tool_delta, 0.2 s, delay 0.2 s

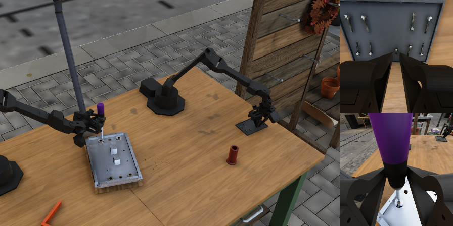R -226 1254 1498, 54 35 76, 82 0 -58, 31. L 554 1411 1688, 1 100 0, 85 -1 52, 12. Camera 2194, 4 63 78, 100 -7 0

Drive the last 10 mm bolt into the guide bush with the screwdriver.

R497500501500500500490 L500500505
